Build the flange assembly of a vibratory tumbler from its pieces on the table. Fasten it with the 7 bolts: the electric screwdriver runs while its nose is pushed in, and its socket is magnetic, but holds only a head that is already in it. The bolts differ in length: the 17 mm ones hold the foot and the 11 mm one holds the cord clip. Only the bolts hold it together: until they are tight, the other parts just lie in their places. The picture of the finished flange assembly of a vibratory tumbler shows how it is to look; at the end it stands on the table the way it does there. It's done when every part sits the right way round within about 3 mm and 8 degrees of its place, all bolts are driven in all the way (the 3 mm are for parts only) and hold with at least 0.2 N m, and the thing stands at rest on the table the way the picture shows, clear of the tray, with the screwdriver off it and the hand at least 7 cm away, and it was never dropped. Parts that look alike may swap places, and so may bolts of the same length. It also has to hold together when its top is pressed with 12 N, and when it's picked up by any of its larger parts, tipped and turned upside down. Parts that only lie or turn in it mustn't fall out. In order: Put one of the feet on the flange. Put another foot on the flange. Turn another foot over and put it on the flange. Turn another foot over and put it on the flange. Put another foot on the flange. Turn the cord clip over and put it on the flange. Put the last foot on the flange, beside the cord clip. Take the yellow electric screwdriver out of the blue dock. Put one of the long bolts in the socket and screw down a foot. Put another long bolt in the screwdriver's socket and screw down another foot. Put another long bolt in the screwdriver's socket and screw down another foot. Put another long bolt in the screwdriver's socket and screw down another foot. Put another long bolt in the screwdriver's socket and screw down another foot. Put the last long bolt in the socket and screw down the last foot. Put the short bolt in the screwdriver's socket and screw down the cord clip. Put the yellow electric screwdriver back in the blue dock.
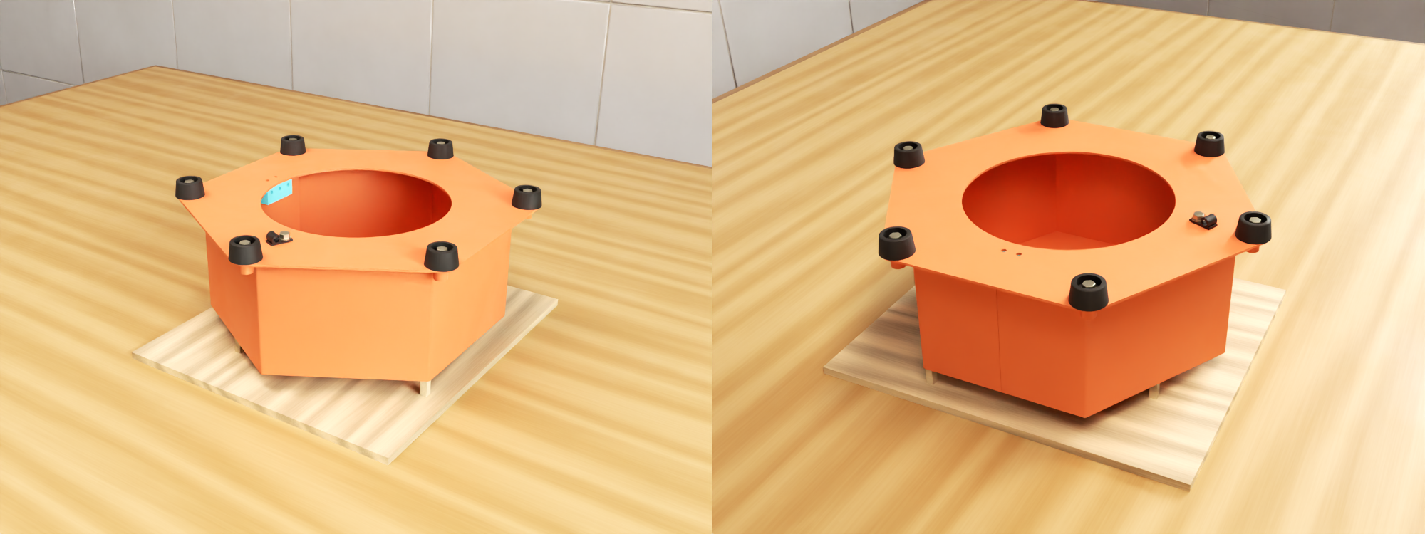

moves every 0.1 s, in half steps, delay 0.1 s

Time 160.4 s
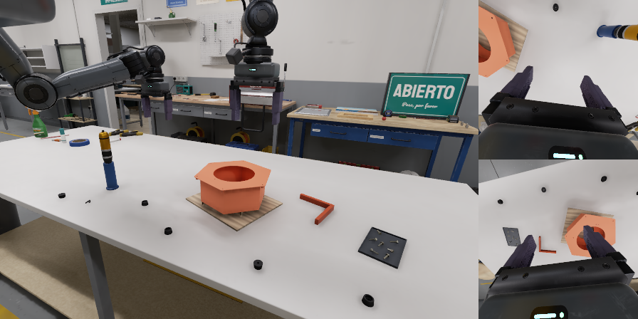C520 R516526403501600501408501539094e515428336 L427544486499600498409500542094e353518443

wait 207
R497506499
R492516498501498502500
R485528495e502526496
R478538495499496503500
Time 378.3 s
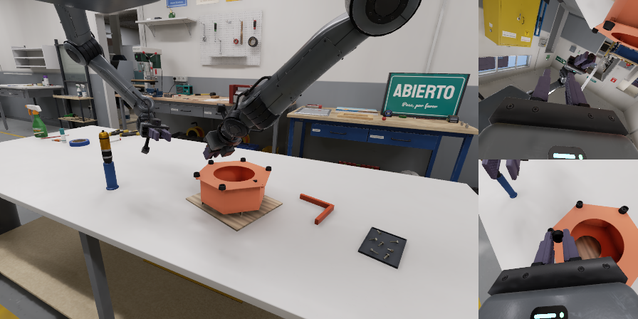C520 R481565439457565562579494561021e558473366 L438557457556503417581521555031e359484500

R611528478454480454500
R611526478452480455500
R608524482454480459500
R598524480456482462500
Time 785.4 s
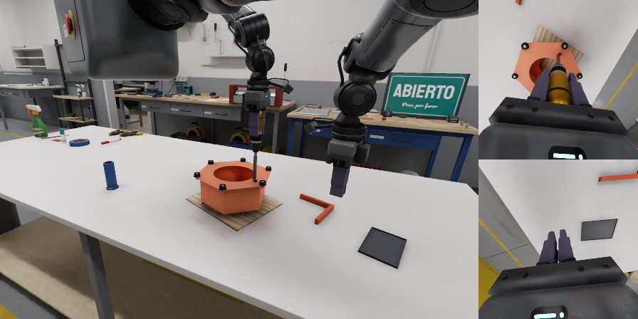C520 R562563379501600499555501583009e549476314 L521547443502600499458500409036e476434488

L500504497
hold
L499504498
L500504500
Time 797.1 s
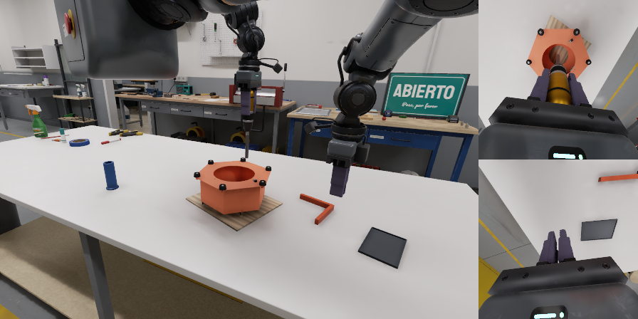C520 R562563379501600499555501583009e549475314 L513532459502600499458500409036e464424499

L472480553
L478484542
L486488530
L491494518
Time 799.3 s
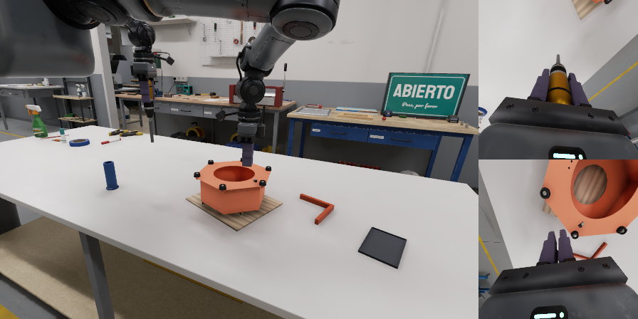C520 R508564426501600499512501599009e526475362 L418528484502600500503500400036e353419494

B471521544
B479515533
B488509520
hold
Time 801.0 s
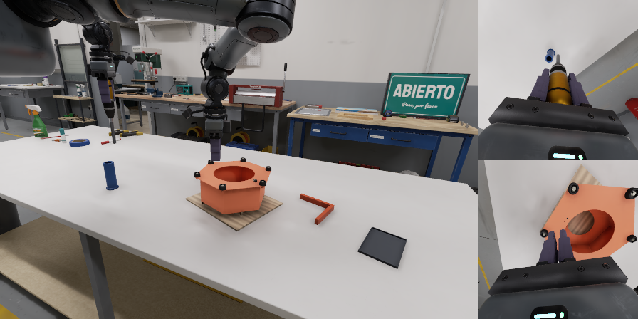C520 R487563436501600499497501600009e514475375 L389528479502600501518500402036e323419478

E460500
E460500
hold
hold
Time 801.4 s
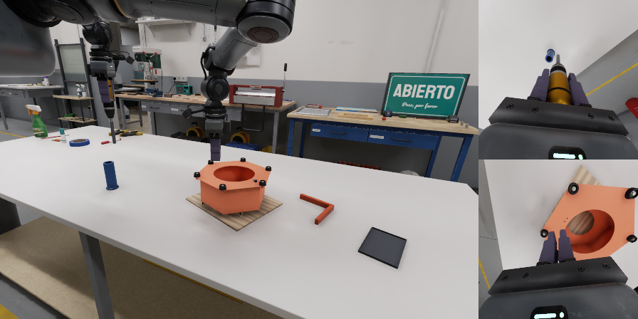C520 R487563436501600499497501600009e514475375 L389528479502600501518500402036e323419478

hold
hold
hold
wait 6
L488506503500494500500
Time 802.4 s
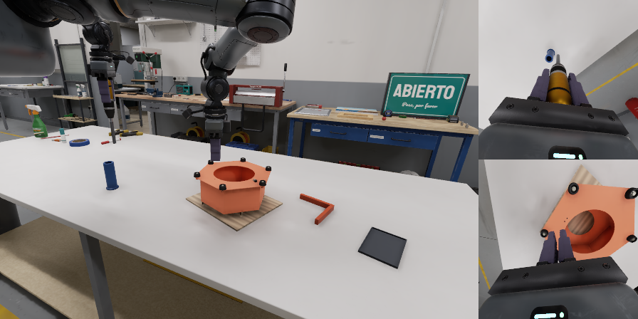C520 R487563436501600499497501600009e514475375 L389528479502600501518500402036e323419478

L471516508500488500500
L449528512500480500500
L436538515500474500500
L436542515498474501500
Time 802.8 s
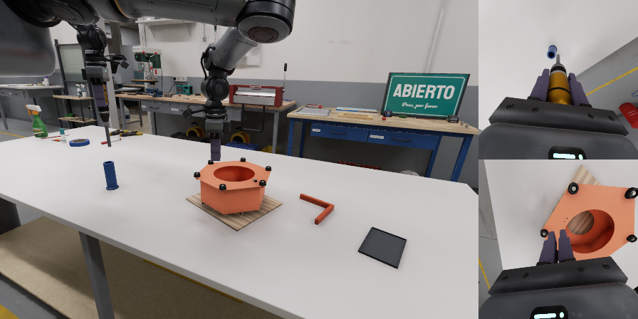C520 R488563436501600499497501600009e514475375 L381533481502600501530500404036e318422480

L445540513498478501500
L465534507500486500500
L486526504e500512506
L498514501
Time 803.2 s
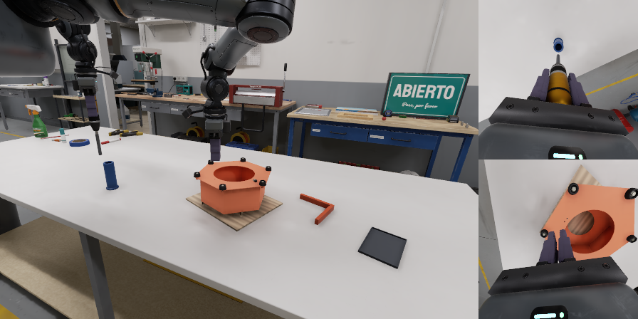C520 R487563436501600499497501600009e514475375 L370542483502600501543500409036e309428484

hold
hold
hold
hold
hold
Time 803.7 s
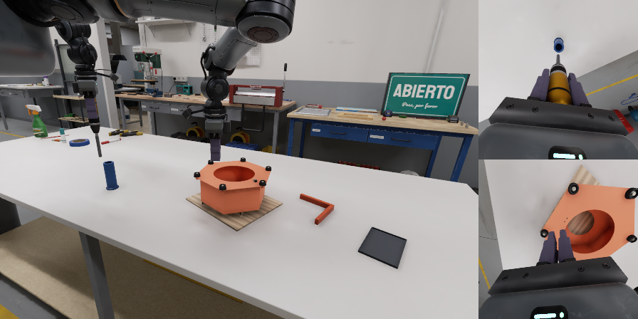C520 R487563436501600499497501600009e514475375 L370543483502600501542500409036e310428485

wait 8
L501500502
L510506506
L520516511
L522532513
L520548511
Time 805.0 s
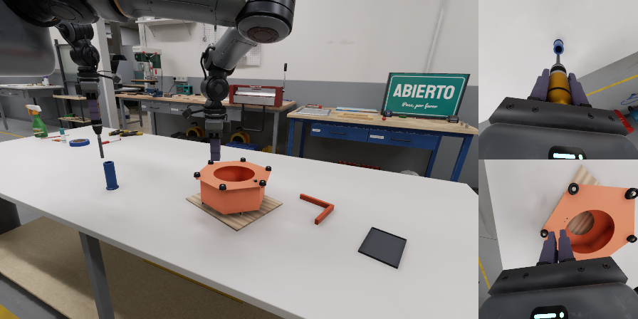C520 R487563436501600499497501600009e514475375 L372545484502600501542500409036e312430486

L512558505
L502560501e510558520
L498560499
L498558499
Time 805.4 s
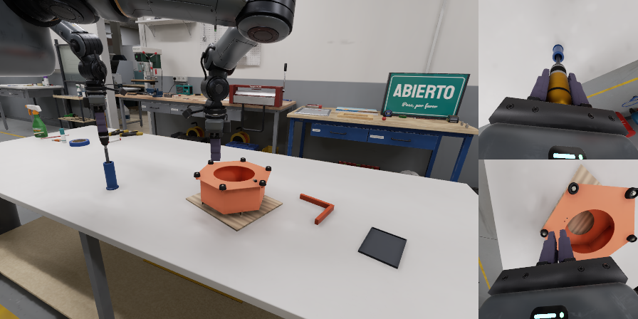C520 R488563436501600499497501600009e514475375 L375558486502600501542500409036e317441490

L499556498e506554513
L501552498e497564513
L500540500e494554510
L498526501
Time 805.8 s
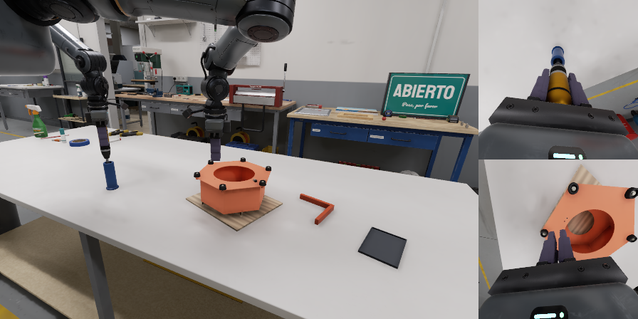C520 R488563436501600499497501600009e514475375 L375571485502600501542500409036e318453493

L501516502e494526502
L501510502
L500506500e494516502
L498506501
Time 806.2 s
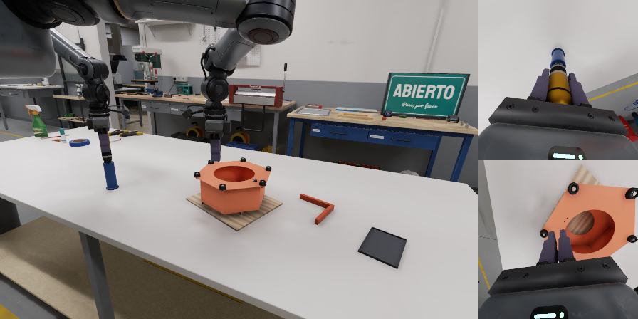C520 R487564436501600499497501600009e514476375 L375576486502600501542500409036e317460493

hold
L498504499500500500523
hold
hold
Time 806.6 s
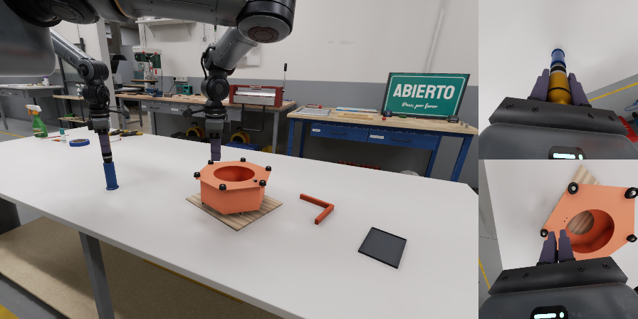C520 R488563436501600499497501600009e514475375 L375577486503600501542500409036e316461494

L498502499499500502500
hold
L500502500
hold
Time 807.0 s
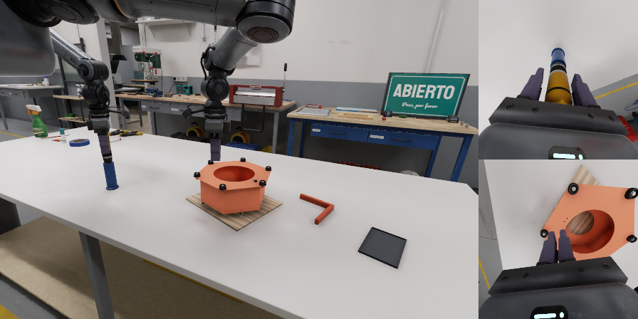C520 R487563436501600499497501600009e514475375 L375577486502600501542500409059e317461494

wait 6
L500498500
L500486500
L501468502
L500446500
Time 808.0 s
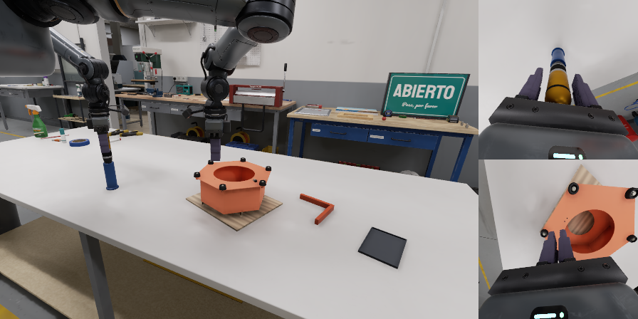C520 R488563436501600499497501600009e514475375 L375575486502600501542500409059e316461494

L499432498
L500428500
L500434500
L502444501
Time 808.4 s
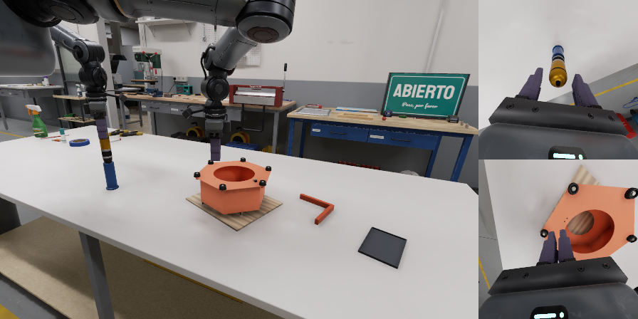C520 R487563436501600499497501600009e514475375 L375560486502600501542500409059e313452493

L502456499
L500470500e498474492
L500482500
hold
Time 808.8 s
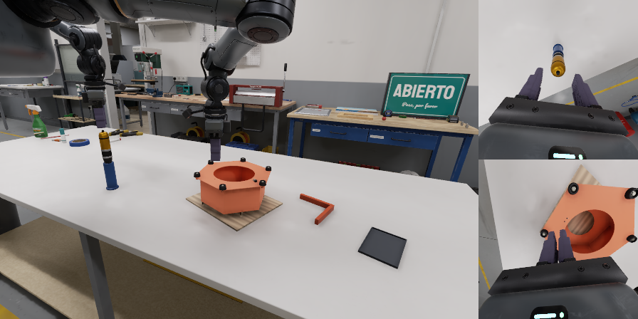C520 R487563436501600499497501600009e514475375 L375552486502600501542500409059e311445491

L500498500
hold
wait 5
R500500500500496500500
R500498500500490500500
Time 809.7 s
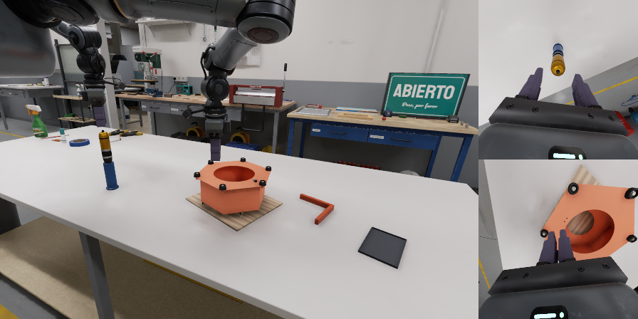C520 R487563436501600499496501600009e514475375 L375551486502600501542500409059e311444491

R499498498500488500500
R499498498500490500500
R500498500500494500500
hold
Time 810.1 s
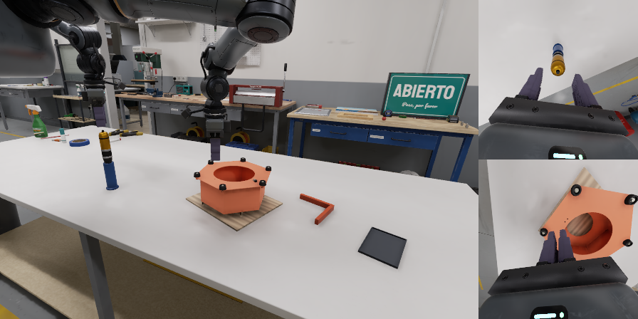C520 R488563436501600499489501599009e514475375 L375551486502600501542500409059e311444491

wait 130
R500500500500500500531
R511500495500508500500
R528498488500520500500
R551494480500538500500
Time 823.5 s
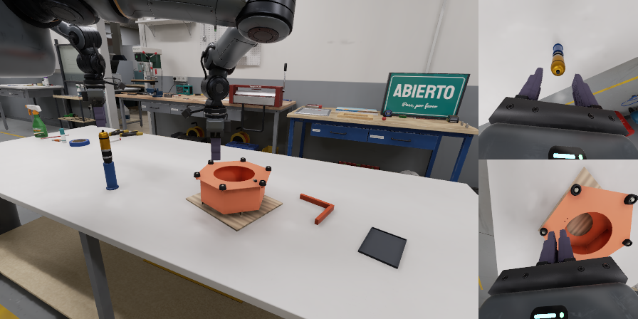C520 R488563435501600499491501600009e514475374 L375551486502600501542500409059e311444491

R571494473500552500500
R582494468500560500500
R586494467500566500500
R589492468500568500500
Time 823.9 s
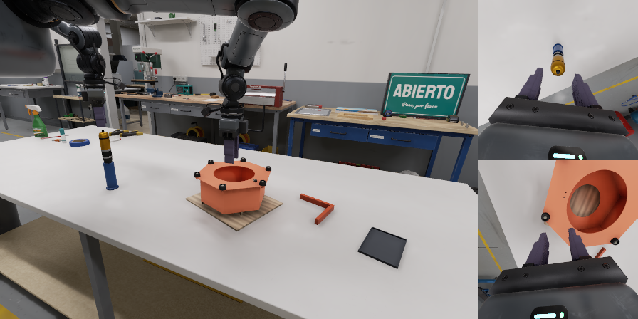C520 R502562429501600499527501596040e514471365 L375551486502600501542500409059e311444491

R591492467500566500500
R593492467500566500500
R591492467499566498500
R586492467499564498500
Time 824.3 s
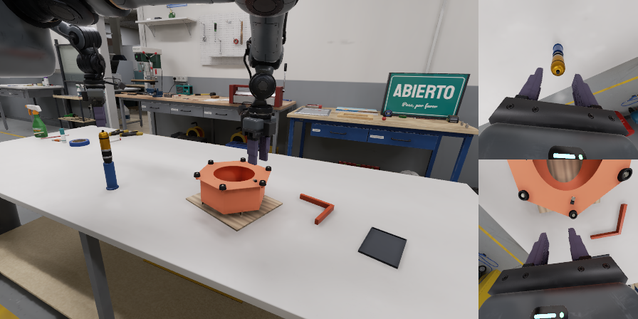C520 R521560422500600499571501570040e512467358 L375551486502600501542500409059e311444491

R584494467500562500500
R575494470500554500500
R560494476499544498500
R543496482499534498500
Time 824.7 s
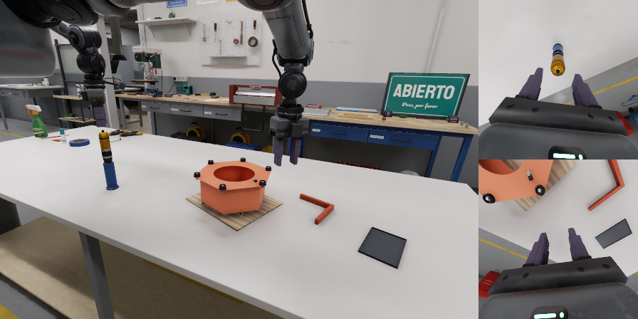C520 R538558415499600499595501531040e512466356 L375551486502600501542500409059e311444491

R530498488500522500500
R515498494500512500500
R504500499
hold
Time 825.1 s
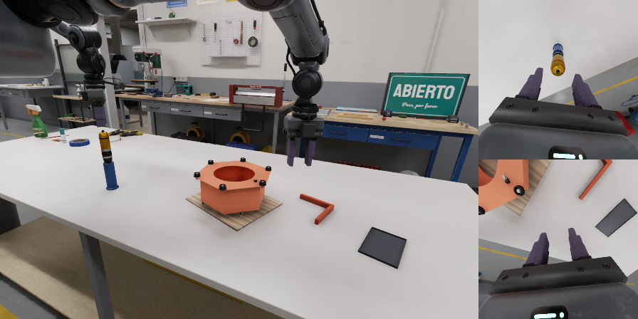C520 R545558412499600499599501512040e512466356 L375551486502600501542500409059e311444491

hold
hold
hold
hold
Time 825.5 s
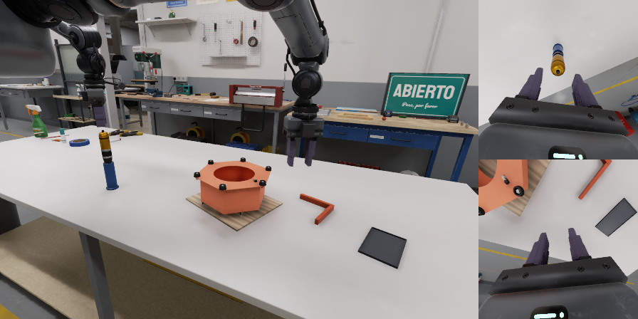C520 R545558412499600499599501512040e512466356 L375551486502600501542500409059e311444491

hold
hold
hold
hold
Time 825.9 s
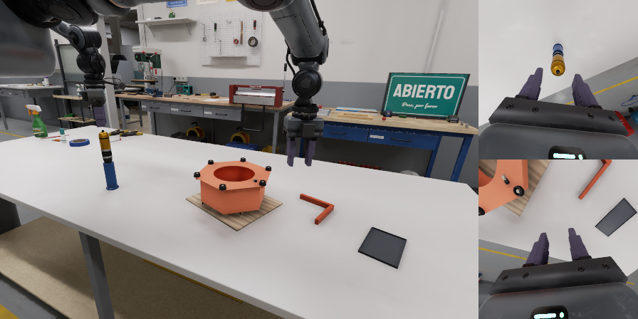C520 R545558412499600499599501512040e512466356 L375551486502600501542500409059e311444491

done
